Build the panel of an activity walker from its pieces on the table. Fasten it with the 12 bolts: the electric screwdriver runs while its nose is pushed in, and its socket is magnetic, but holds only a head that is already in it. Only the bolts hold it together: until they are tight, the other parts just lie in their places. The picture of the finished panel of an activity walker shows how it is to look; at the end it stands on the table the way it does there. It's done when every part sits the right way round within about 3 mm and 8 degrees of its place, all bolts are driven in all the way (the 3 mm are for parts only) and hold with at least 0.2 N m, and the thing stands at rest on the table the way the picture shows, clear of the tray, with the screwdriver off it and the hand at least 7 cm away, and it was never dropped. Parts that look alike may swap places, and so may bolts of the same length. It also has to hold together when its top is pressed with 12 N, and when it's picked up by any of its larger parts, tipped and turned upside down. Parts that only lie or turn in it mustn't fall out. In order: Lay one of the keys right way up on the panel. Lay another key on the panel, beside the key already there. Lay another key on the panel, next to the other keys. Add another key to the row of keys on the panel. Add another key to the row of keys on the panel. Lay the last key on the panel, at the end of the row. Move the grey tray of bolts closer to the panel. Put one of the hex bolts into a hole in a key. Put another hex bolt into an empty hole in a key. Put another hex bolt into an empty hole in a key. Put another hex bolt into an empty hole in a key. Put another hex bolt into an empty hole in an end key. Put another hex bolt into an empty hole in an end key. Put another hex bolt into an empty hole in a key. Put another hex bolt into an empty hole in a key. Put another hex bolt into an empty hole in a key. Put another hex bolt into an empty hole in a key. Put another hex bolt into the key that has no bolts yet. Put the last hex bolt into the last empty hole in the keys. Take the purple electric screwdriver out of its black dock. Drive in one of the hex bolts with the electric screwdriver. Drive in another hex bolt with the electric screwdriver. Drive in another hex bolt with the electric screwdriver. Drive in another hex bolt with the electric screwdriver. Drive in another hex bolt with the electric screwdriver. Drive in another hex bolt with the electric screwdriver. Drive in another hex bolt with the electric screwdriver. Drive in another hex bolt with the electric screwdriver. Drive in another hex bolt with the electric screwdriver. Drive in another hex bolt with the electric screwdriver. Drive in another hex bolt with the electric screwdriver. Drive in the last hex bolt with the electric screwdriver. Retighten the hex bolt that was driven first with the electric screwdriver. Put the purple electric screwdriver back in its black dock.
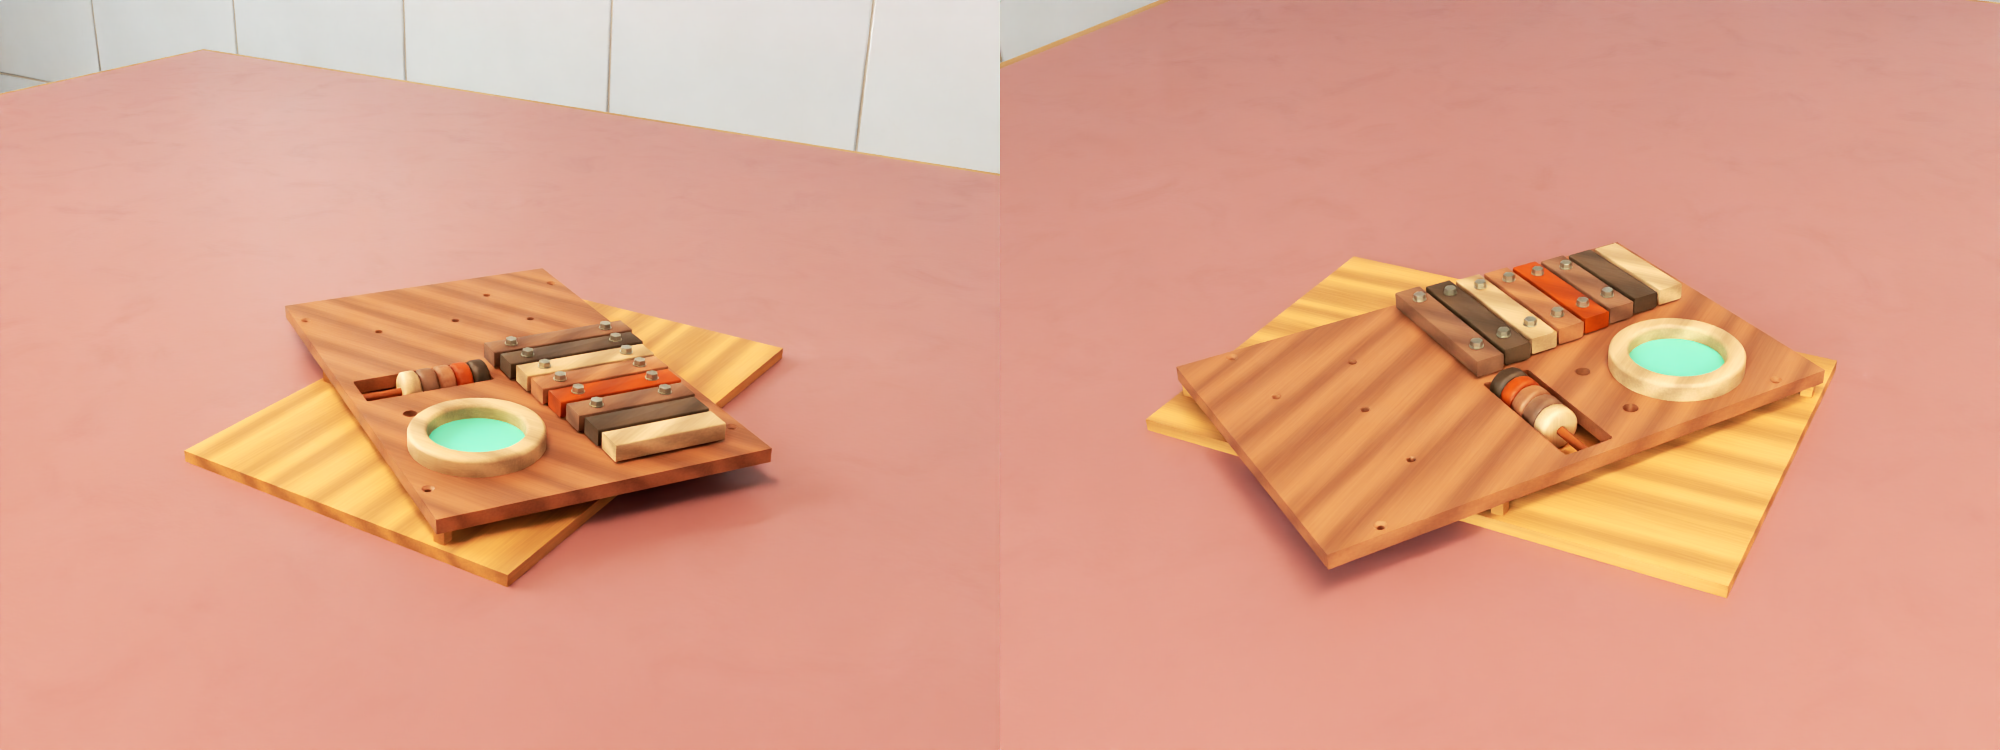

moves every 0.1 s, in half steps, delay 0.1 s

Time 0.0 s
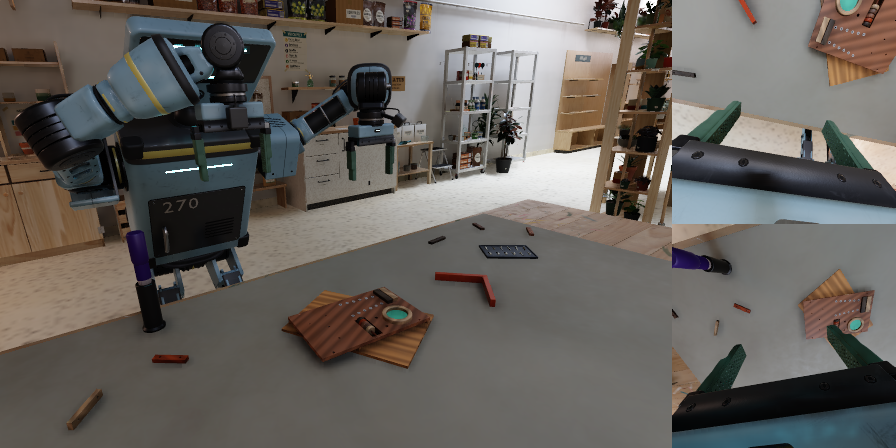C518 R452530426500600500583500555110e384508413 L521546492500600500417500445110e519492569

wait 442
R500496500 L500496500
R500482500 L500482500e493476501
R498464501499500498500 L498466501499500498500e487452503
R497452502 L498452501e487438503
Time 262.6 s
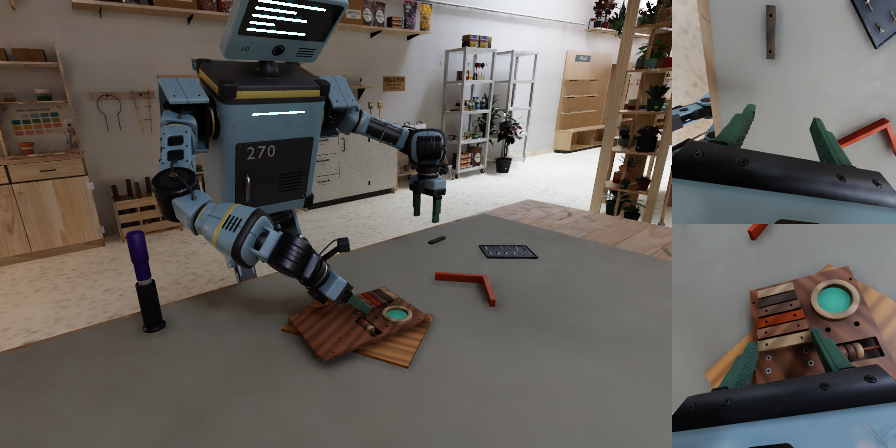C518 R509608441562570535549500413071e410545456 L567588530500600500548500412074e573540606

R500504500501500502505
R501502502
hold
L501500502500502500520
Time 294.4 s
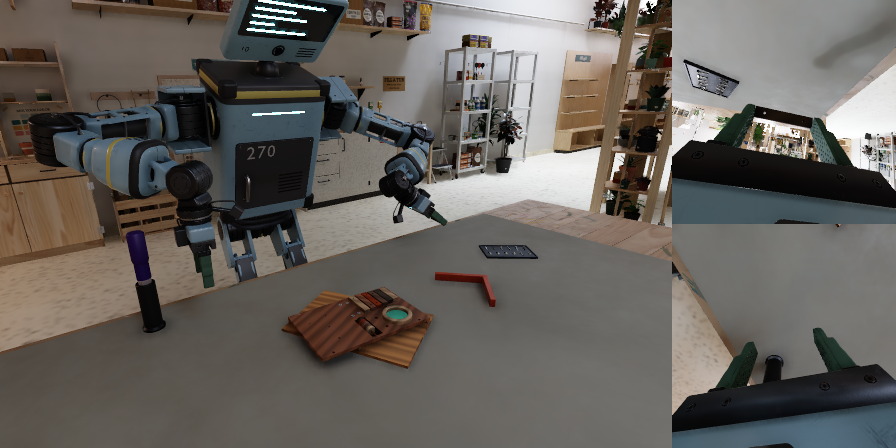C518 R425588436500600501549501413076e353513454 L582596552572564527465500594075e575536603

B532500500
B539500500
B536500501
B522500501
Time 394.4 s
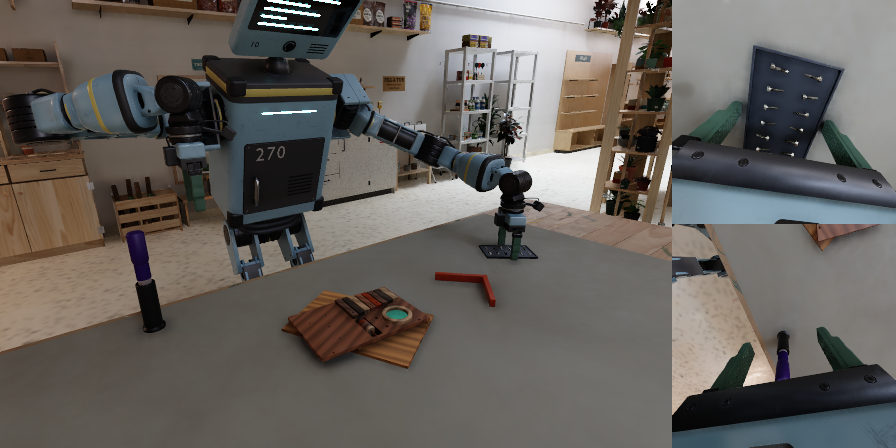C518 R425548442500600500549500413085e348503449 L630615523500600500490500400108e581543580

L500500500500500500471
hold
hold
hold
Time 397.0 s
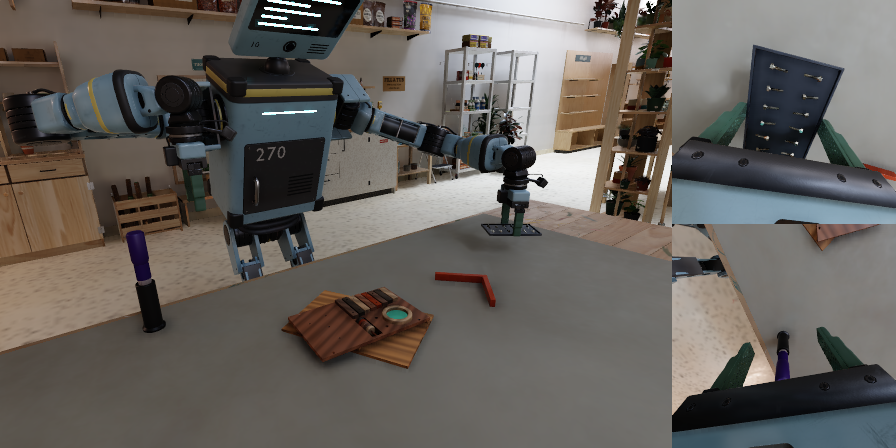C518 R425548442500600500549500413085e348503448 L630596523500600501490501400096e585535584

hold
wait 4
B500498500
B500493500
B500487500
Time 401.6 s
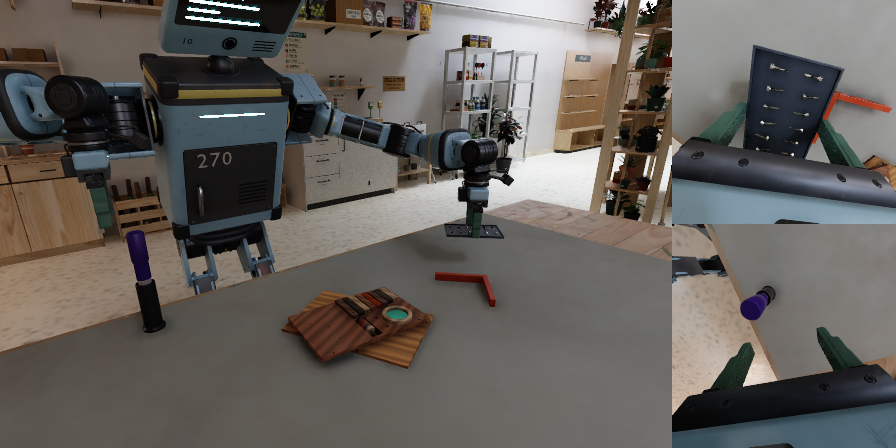C518 R390548419500600500549500413085e314503426 L591588500500600501476501403096e551532567

L440510504500544500500
L437514504500548500500
L434514504500548500500
L434514504501548502500
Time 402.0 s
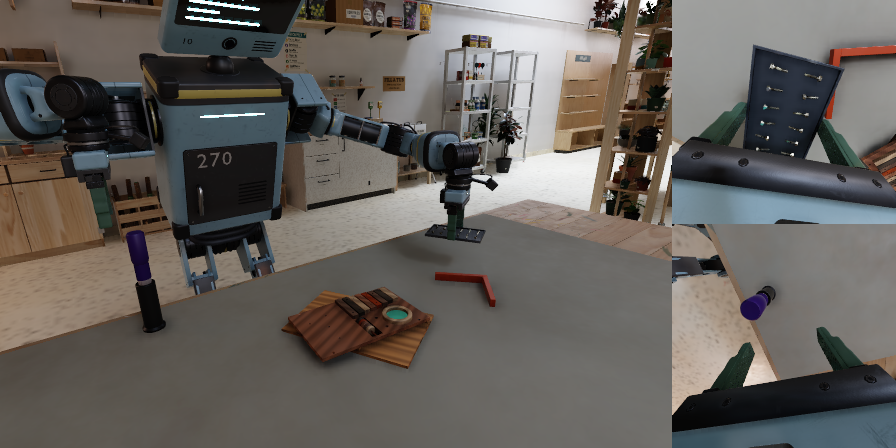C518 R390548419500600500549500413085e314503426 L578591501501600500444501417096e550532574

L435514505501548502500
L437514507498548501500
L438512506498548501500
L437514504500548500500
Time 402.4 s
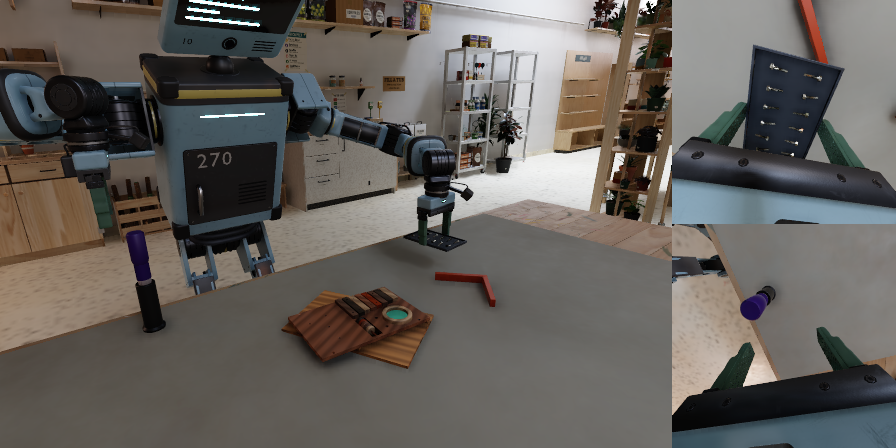C518 R390548419500600500549500413085e314503426 L564596502500600500417500444096e549533578

L438514503500548500500
L438516506501548502500e499500506
L440514504500548500500
L443514505500544500500
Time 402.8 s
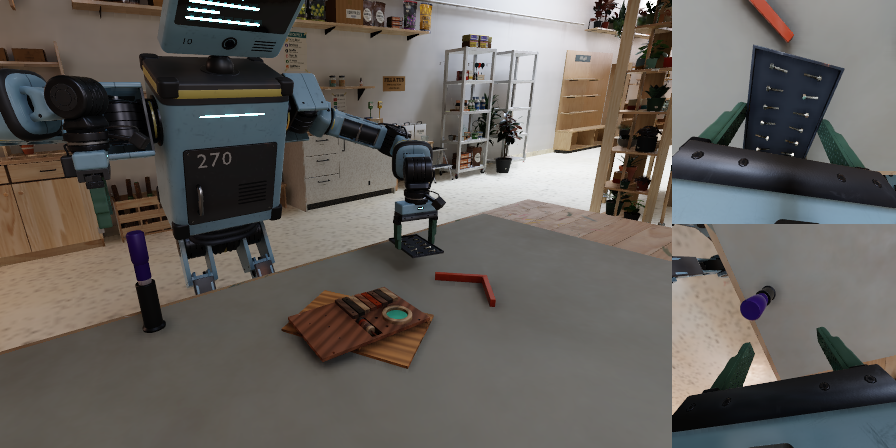C518 R390548419500600500549500413085e314503426 L552600503500600500404500474096e549533579

L448514503500538500500
L457514504500530500500
L470512501500522500500
L481514502501514502500
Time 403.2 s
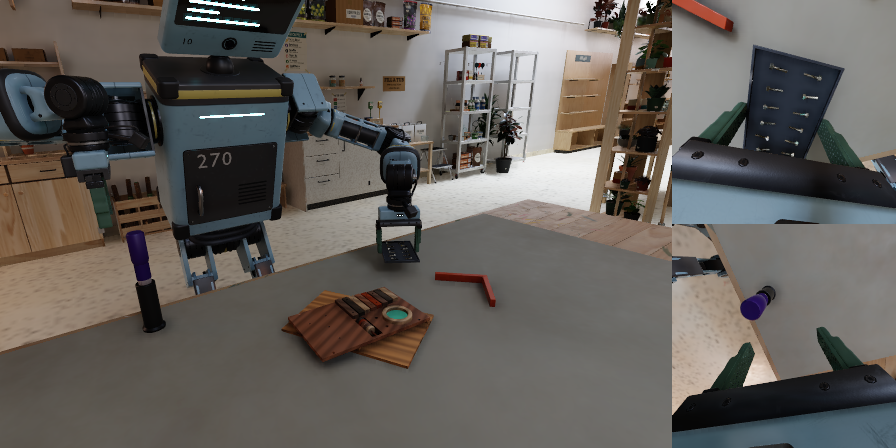C518 R390548419500600500549500413085e314503426 L540605503500600500400500505096e548536579

L491516502
L497514500500502500500
L500512500
L500512500
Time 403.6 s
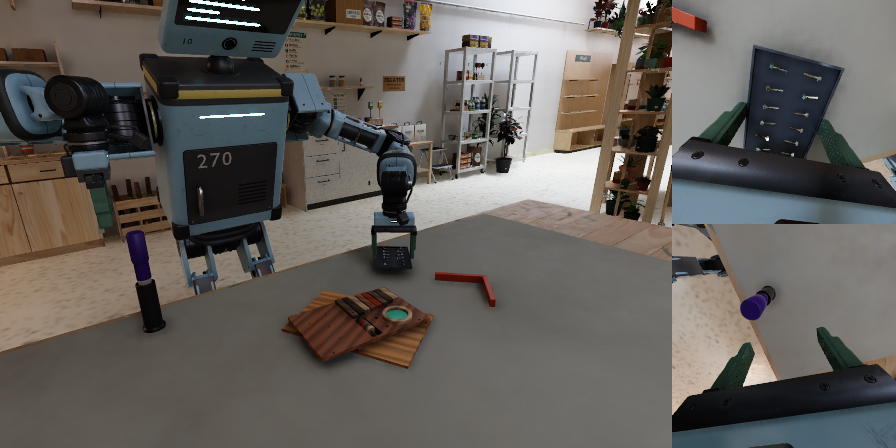C518 R390548419500600500549500413085e314503426 L538609503500600501400500510096e547538578

L500514500
L500512500
L500510500
L498506501
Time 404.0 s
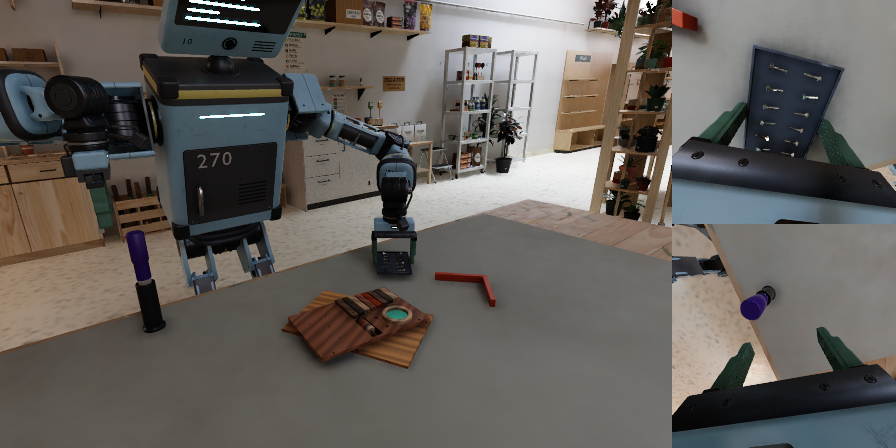C518 R390548419500600500549500413085e314503426 L538613503500600500400500510096e547540577

L498502501
L500500500
hold
hold
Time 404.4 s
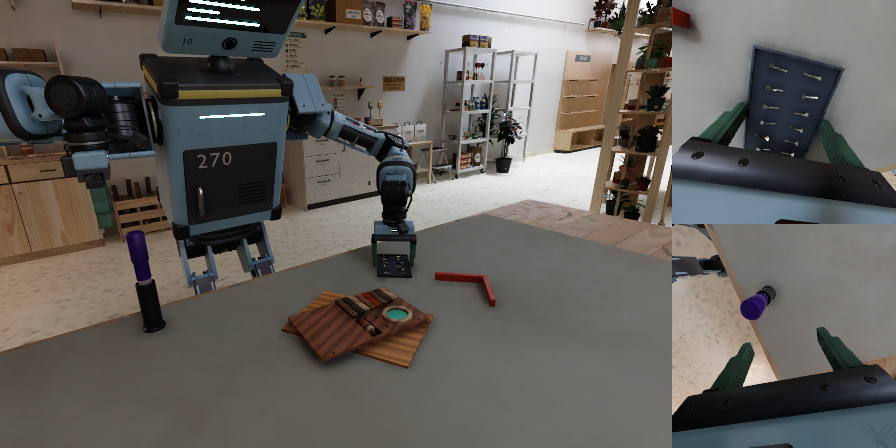C518 R390548419500600500549500413085e314503426 L538615504500600500400500510096e546540577

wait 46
L499500498500500500514
L499500498500500500513
hold
hold
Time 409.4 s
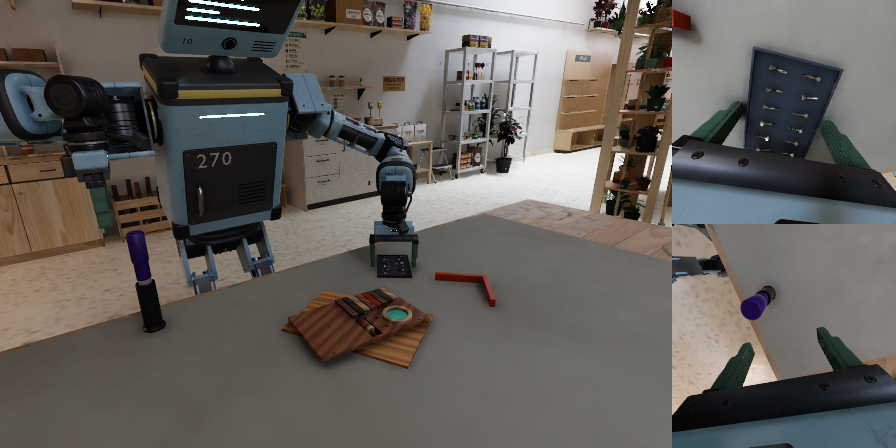C518 R390548419500600500549500413085e314503426 L538615503500600500400500510109e546540577

hold
L500498503
L500496503
L500492500
L500486500
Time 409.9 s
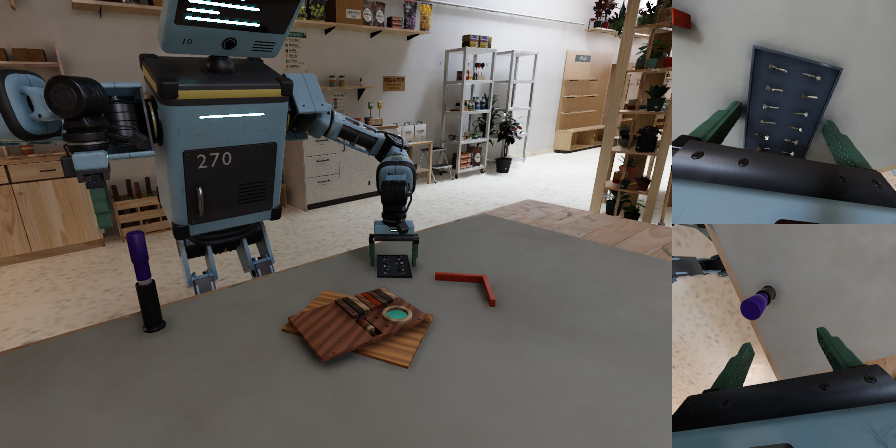C518 R390548419500600500549500413085e314503426 L538615504500600500400500510109e546540577

L500476500502494499500
L500468500504488499460
L502462499507480499460
L502458496510472500460
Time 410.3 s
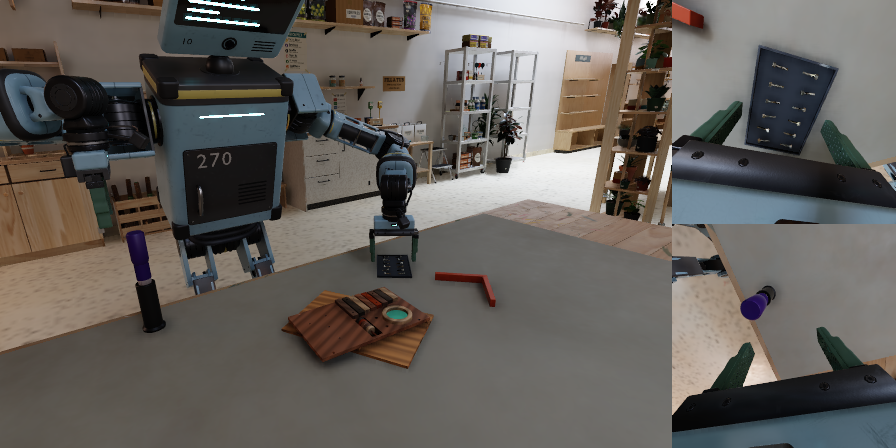C518 R390548419500600500549500413085e314503426 L538610504500600502400500505099e547539577

L503458495512464503460e507492477
L506460495515456503460
L505464496517452505460
L503474498517452505500
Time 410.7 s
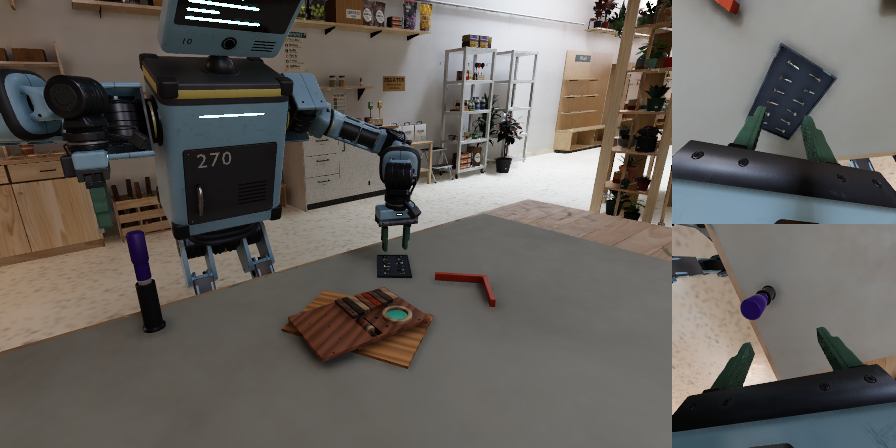C518 R390548419500600500549500413085e314503426 L539600503498599511402500478042e548537573

L505482496515452506500
L505490496515450509500
L508494497516450510500
L505498496514452512500
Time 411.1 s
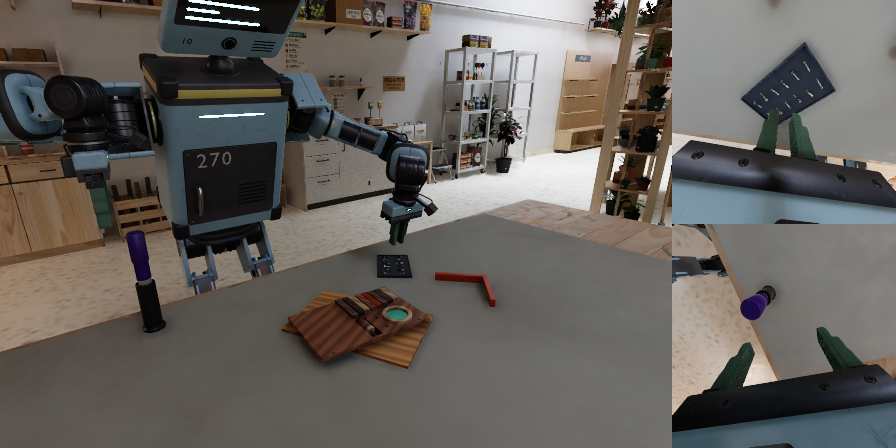C518 R390548419500600500549500413085e314503426 L540596502485597520420500440016e548539567

L505504496513454513500
L505508496514456517500
L503512498515458522500
L506514498515460526500
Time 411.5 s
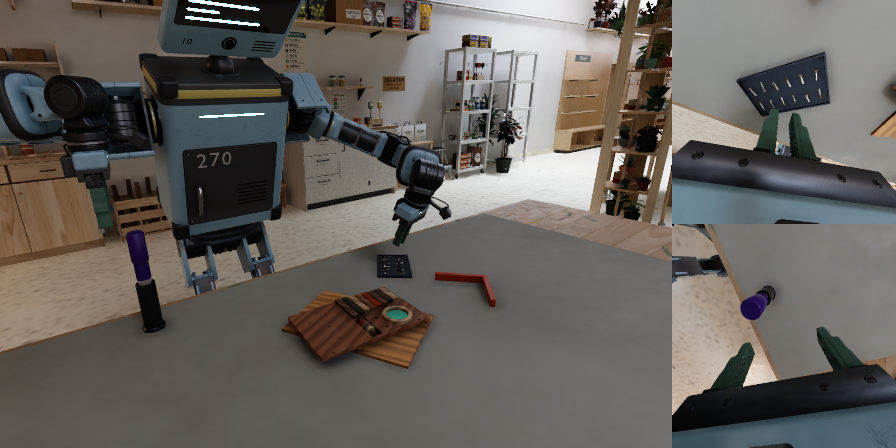C518 R390548419500600500549500413085e314503426 L541597501469592522442500418016e548541565

L506520498515462529500
L503524498513464533500
L502526499512466534500
L503526498509468534500
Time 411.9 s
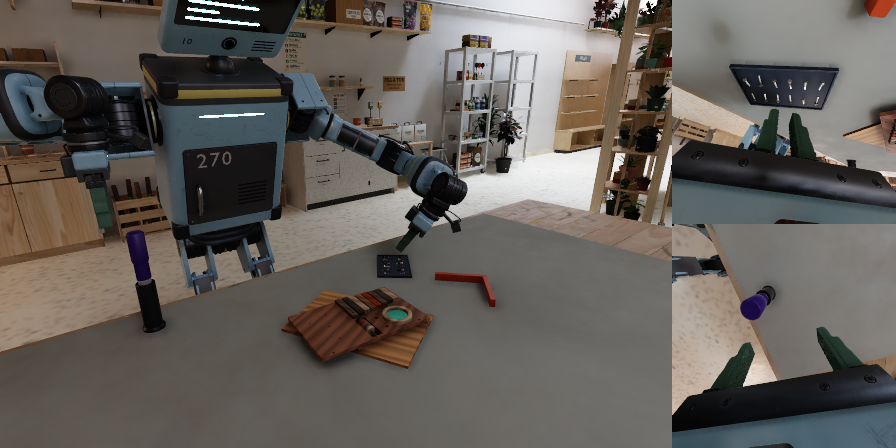C518 R390548419500600500549500413085e314503426 L542602501440578518472500404016e545546560

L503526498505472529500
L502526499504478525500
L500522500502486516500
L500520497500492510500
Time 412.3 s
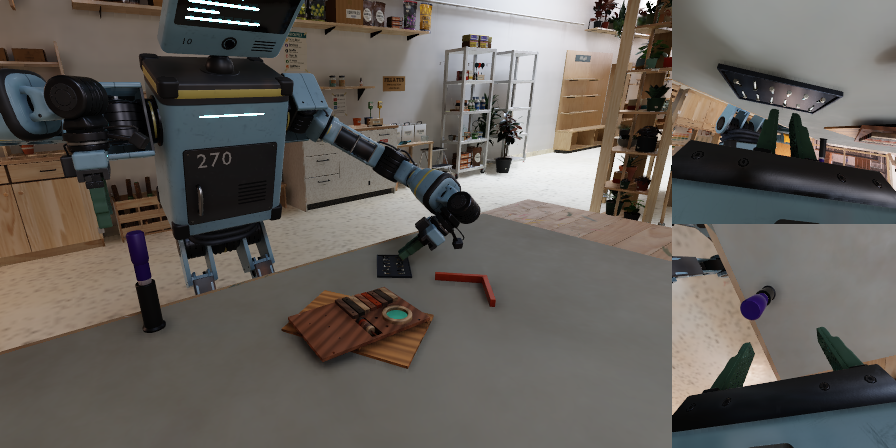C518 R390548419500600500549500413085e314503426 L543607500423564508490500401016e543550557

L502514499
L500510500
hold
hold
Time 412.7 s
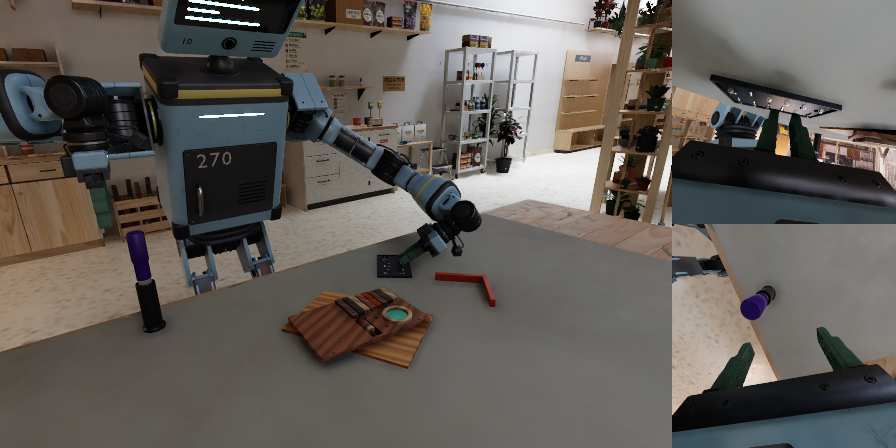C518 R390548419500600500549500413085e314503426 L543610500420560505493500400016e542552555

hold
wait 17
L500502500500498500495
L500504500500496500500
L503506500500496500500
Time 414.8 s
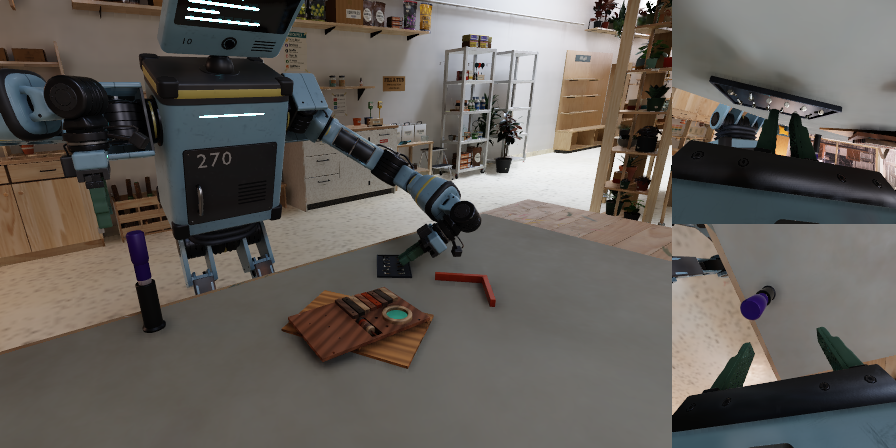C518 R390548419500600500549500413085e314503426 L543610500420560505494500400011e542552555

L503508500500496500500
L500510500
L500510500
L500508500
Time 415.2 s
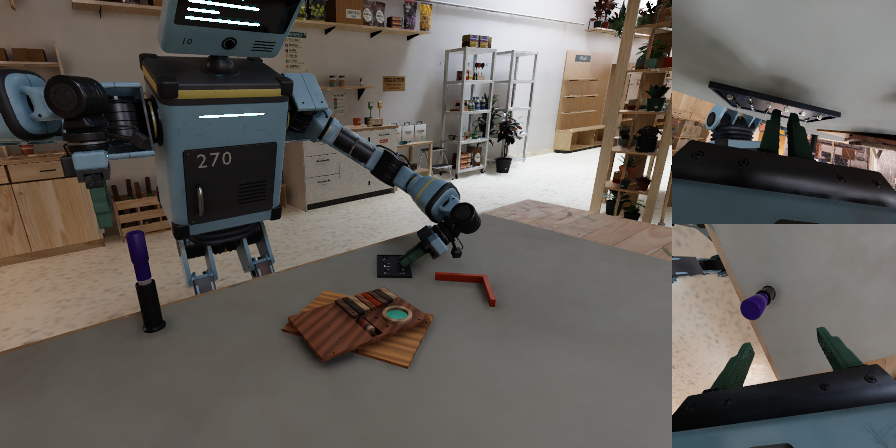C518 R390548419500600500549500413085e314503426 L543612500420560503497500400011e541552555

hold
L499502498
L500504500
L500504500
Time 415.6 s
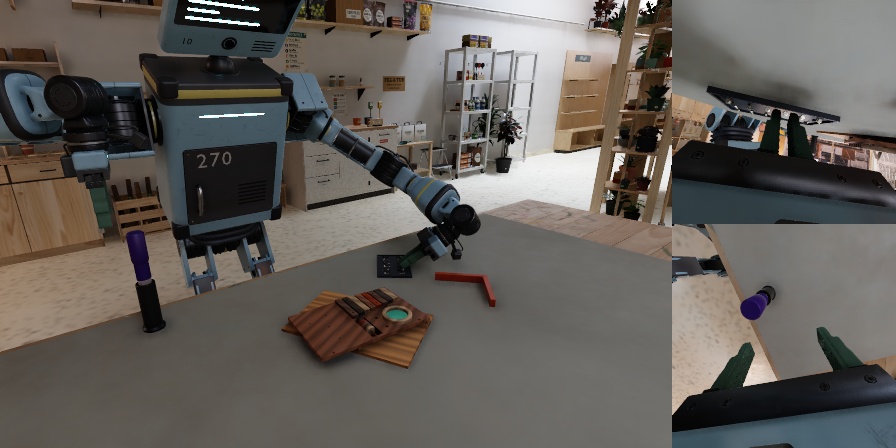C518 R390548419500600500549500413085e314503426 L543613500420560503497500400011e541553554

L500500500
hold
hold
hold
hold
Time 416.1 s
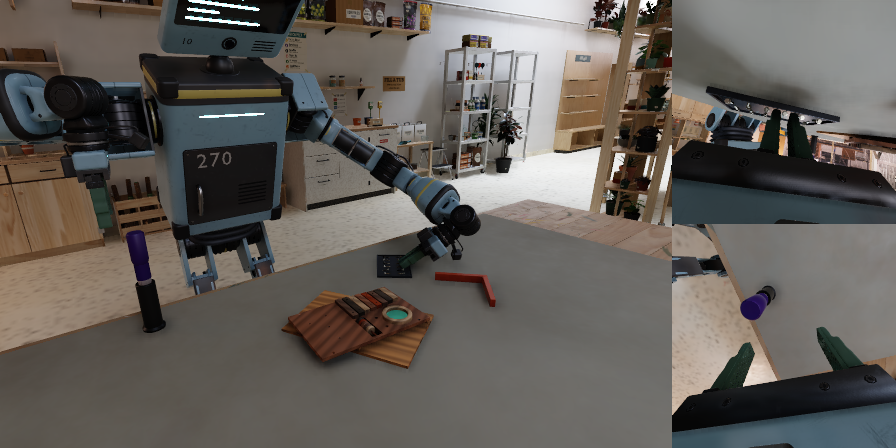C518 R390548419500600500549500413085e314503426 L543613500420560503497500400011e541553554

hold
L500500500500500500489
hold
hold
hold
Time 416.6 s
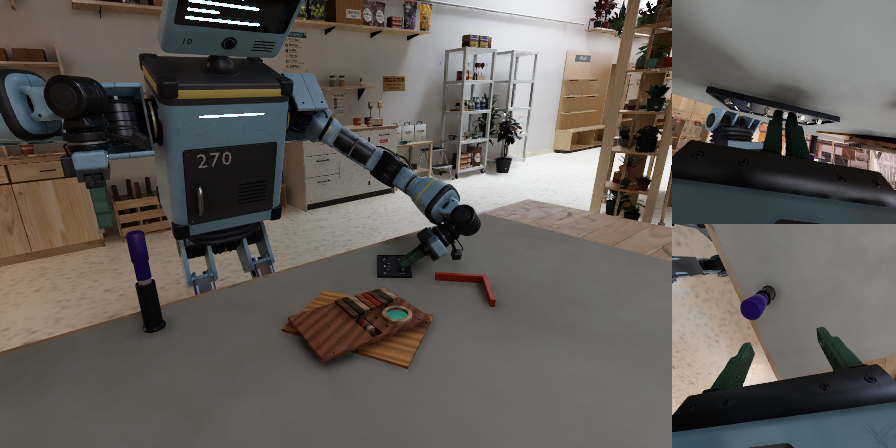C518 R390548419500600500549500413085e314503426 L543613500420560503497500400006e541553554

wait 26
L498498501
L498494501
L498488497500500497500
L495480491499500493500
L487470480499500486500
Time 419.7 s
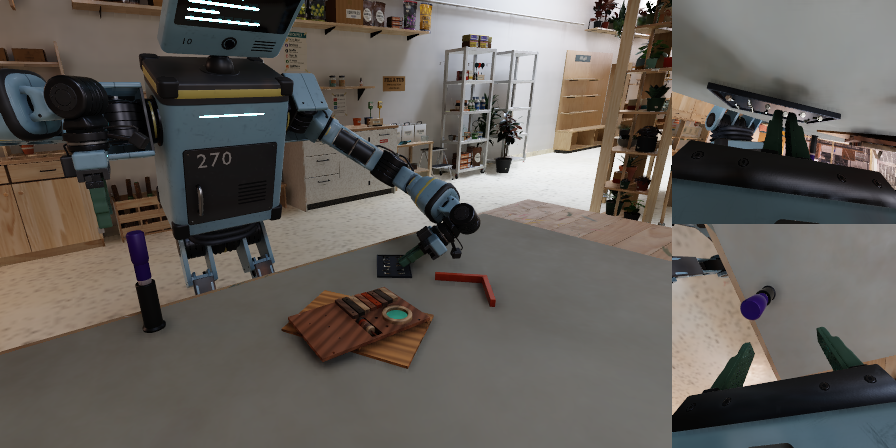C518 R390548419500600500549500413085e314503426 L543612500421561503496500400006e542552555

L478462469500500477500
L468458456500500467500
L461456444498498458500
L456462438497500454500
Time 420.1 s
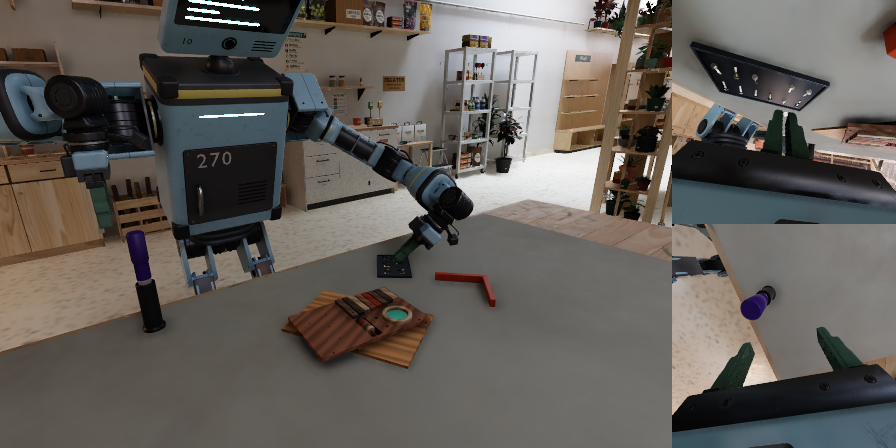C518 R390548419500600500549500413085e314503426 L537603492436577503496501400006e544548561

L452470436497500451500
L449478433497500448500
L451486432497500448500
L453494430497500448500
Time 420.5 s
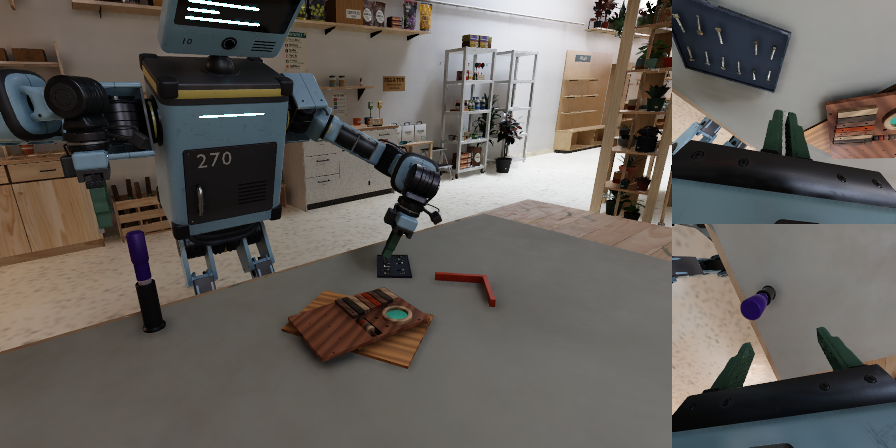C518 R390548419500600500549500413085e314503426 L527597477469595502496501400006e544548551

L453498430496500447500
L451502432496500447500
L452506433497500448500
L454512435499500450500e449504400
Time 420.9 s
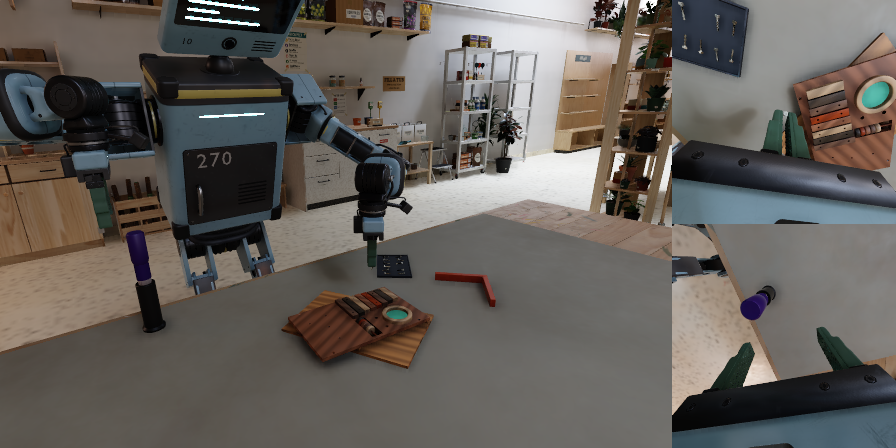C518 R390548419500600500549500413085e314503426 L518597464504600500497500400006e539550537

L456514438497500451500
L463516447498500458500
L469520461498500468500
L479518473498500478500
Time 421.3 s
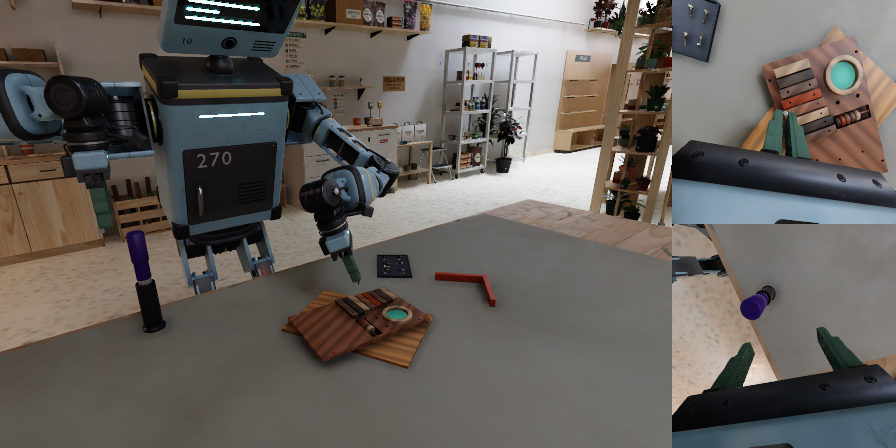C518 R390548419500600500549500413085e314503426 L507600449541591499497501400006e525551514

L486516483499500486500
L494514492499500493500
L499510498
L500506500
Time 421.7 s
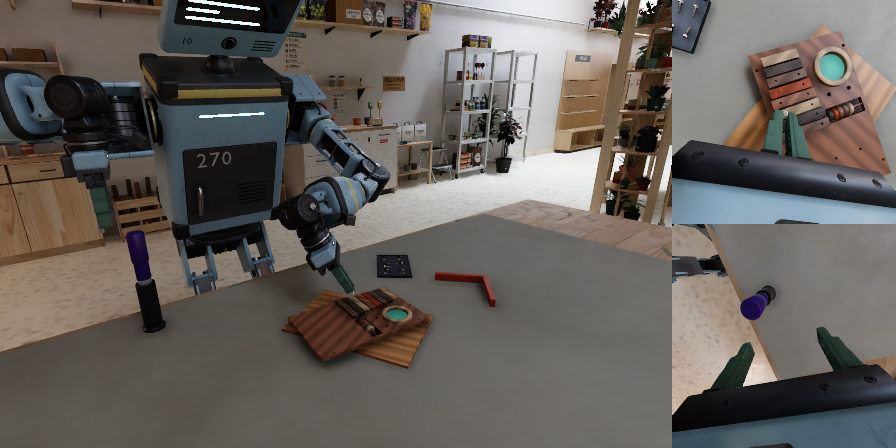C518 R390548419500600500549500413085e314503426 L505603446550587499497500400006e521552511

hold
hold
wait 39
L500502497
L500504497
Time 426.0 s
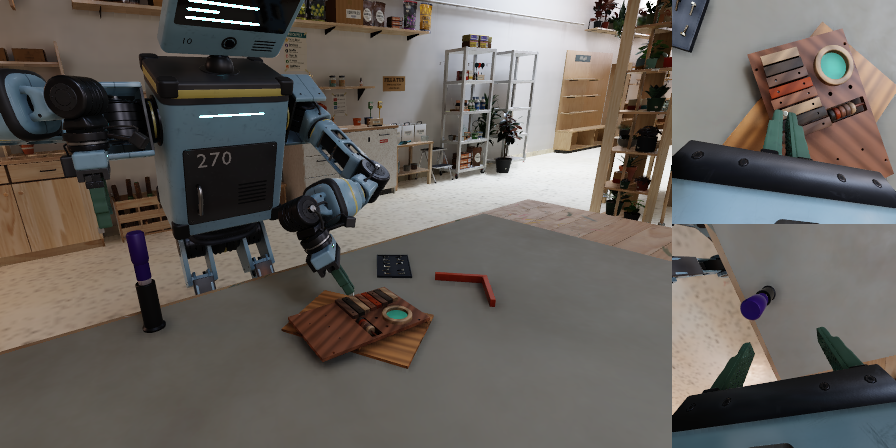C518 R390548419500600500549500413085e314503426 L505604446549587499497500400006e521553511

L500504500
L500504500
L500504500
L500504500
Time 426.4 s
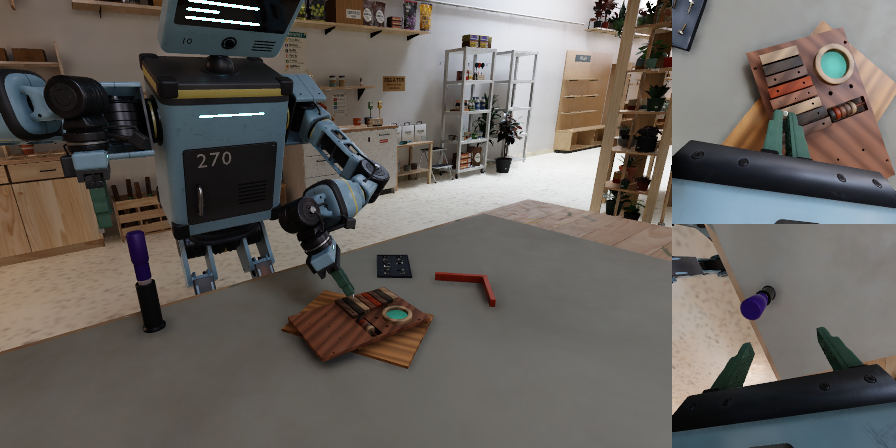C518 R390548419500600500549500413085e314503426 L505605446549587499497500400006e520553511

L500506500
L500506500
L500506500
L500506500
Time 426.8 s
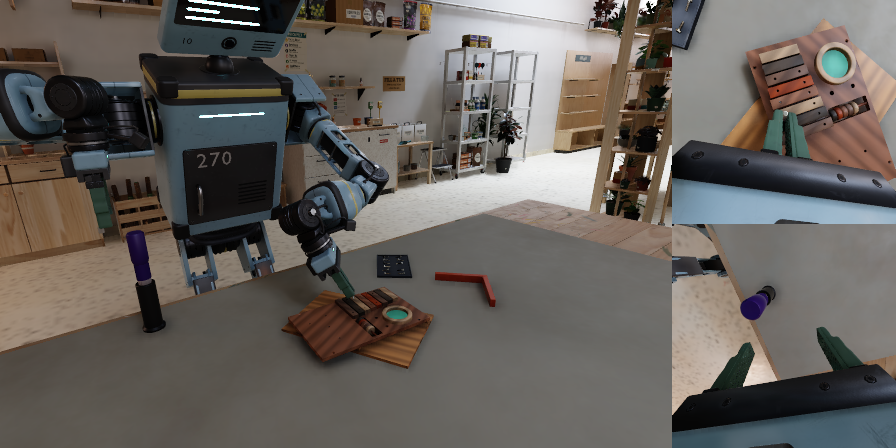C518 R390548419500600500549500413085e314503426 L505606446549587499497500400006e520553511

hold
L500502500
hold
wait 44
L500500500500500500514
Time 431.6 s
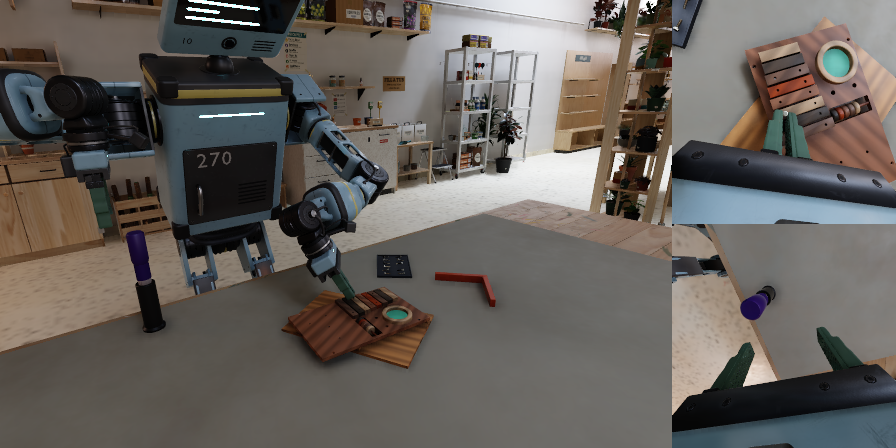C518 R390548419500600500549500413085e314503426 L505607446549587499497500400006e520554511

L500500500500500500506
hold
hold
hold
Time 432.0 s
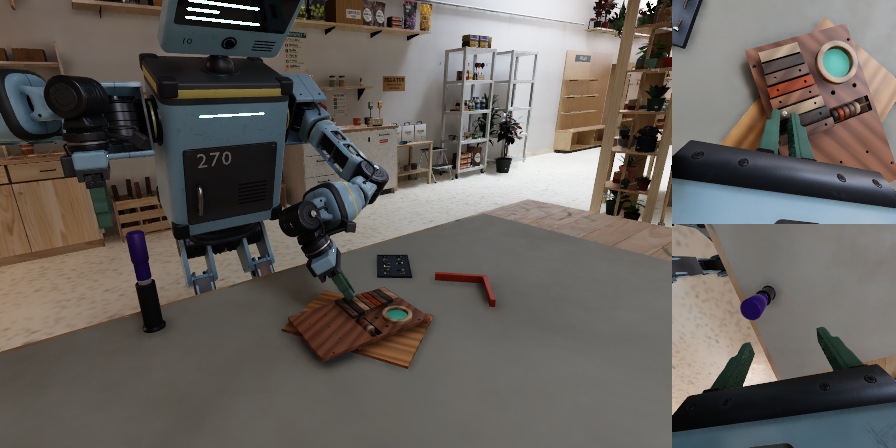C518 R390548419500600500549500413085e314503426 L505607446549587499497500400012e520554511

L498498501
L498492501
L501486502
L505482506500500503500e515488503
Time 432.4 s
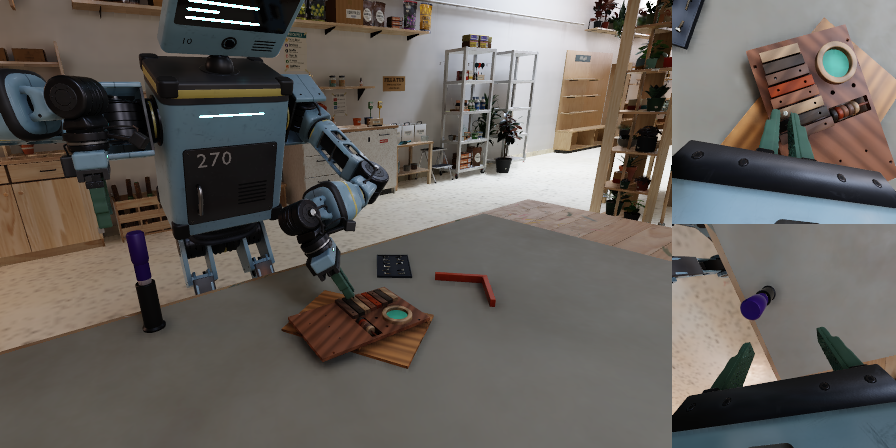C518 R390548419500600500549500413085e314503426 L505605446549587499497500400012e520553511

L510478513500500510500
L517474525501500517504
L525474539503500526500
L535480551502500534500
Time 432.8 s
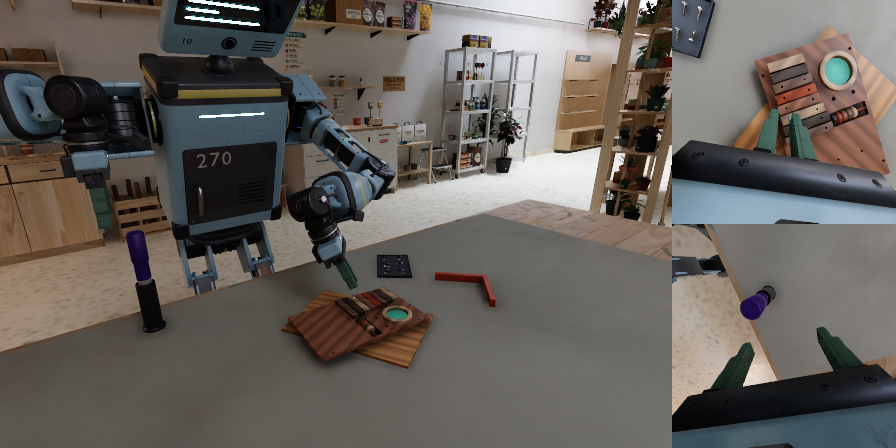C518 R390548419500600500549500413085e314503426 L508600450541591499497500400016e525551514

L543484561501500543500
L546488568503500549500
L547490572504500550500e552484601
L548494574503500552500
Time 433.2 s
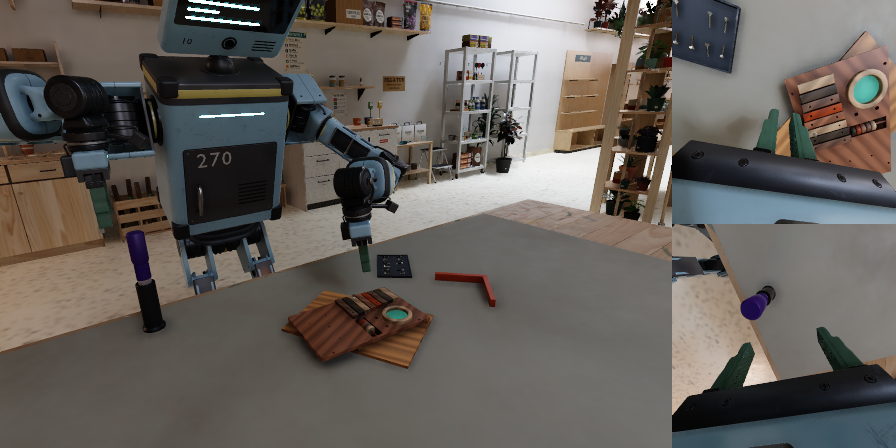C518 R390548419500600500549500413085e314503426 L517597464509600500497500400016e537550533

L548498574503500552500
L548502574503500552500
L549506571503500552500
L547512572503500552500
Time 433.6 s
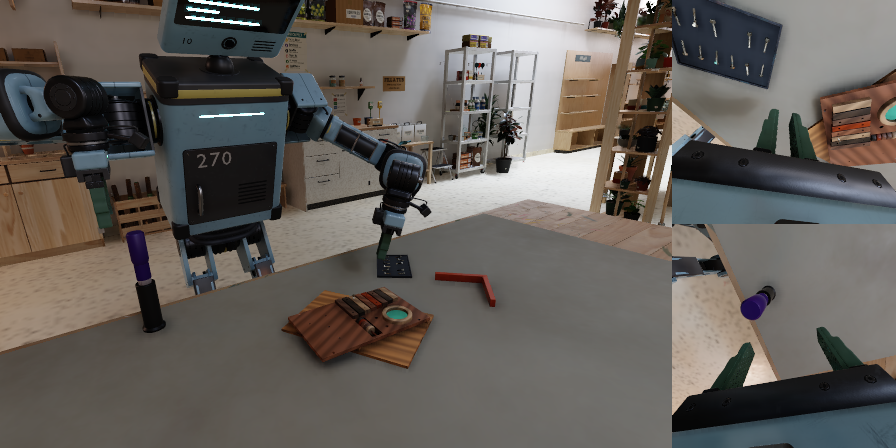C518 R390548419500600500549500413085e314503426 L528597482466594501496500400016e545546558

L547520575503500552500
L544526572503500549500
L543532568503500546500
L537534557502500542500
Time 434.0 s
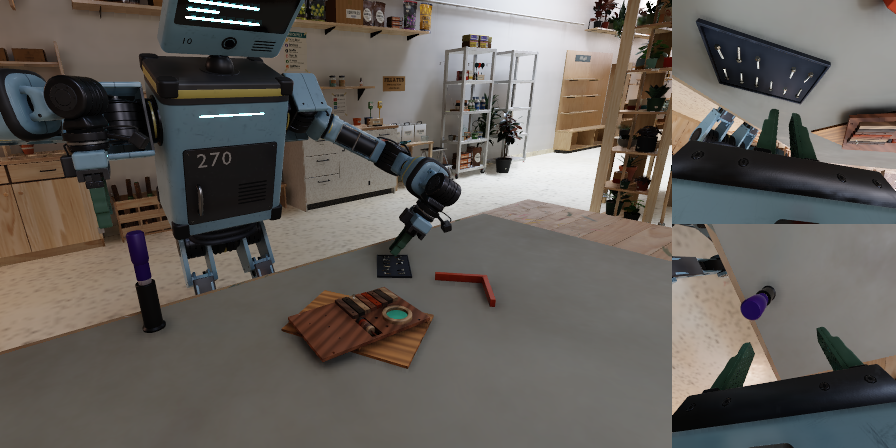C518 R390548419500600500549500413085e314503426 L538602498433575502497500400016e545547566

L529534546502502532500
L520532532502502522500
L511526520501500512500
L506518511502500506500
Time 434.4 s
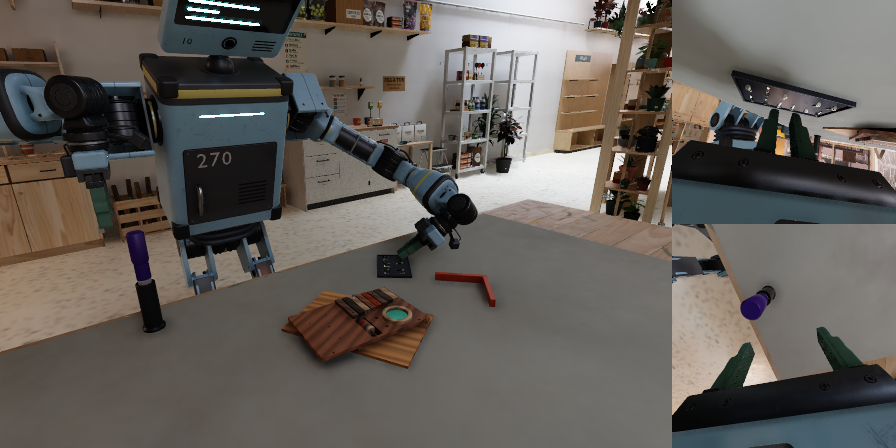C518 R390548419500600500549500413085e314503426 L543609506421561502497500400016e543550563

L502512503
L500506500
hold
hold
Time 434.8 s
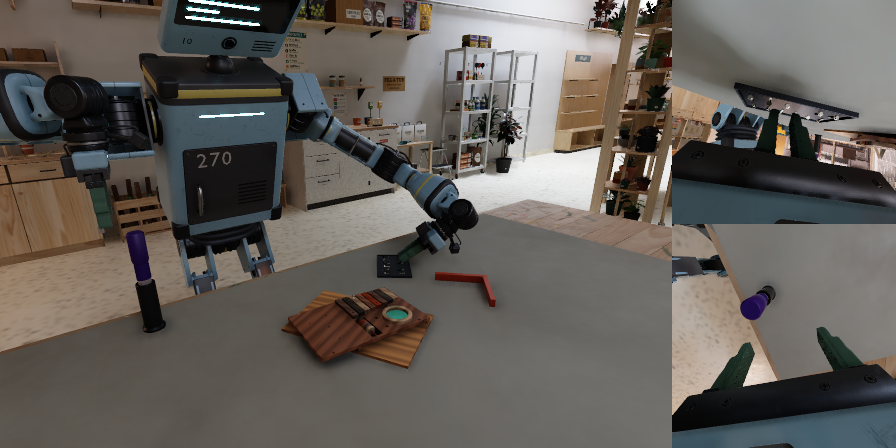C518 R390548419500600500549500413085e314503426 L543610506420560503496500400016e542551561

hold
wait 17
L500502500500500500495
L502502499500498500500
L500506497500496500500
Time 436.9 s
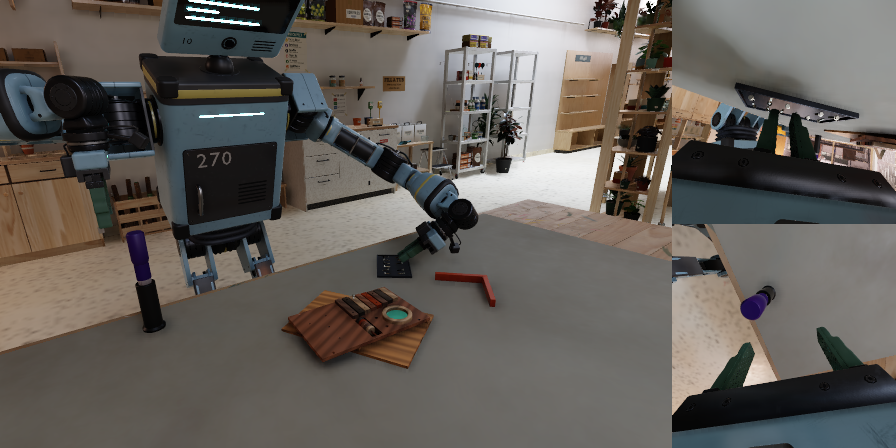C518 R390548419500600500549500413085e314503426 L543611506420560503497500400013e542551561

L499508498500496500500
L500510500
L500510500
L500508500
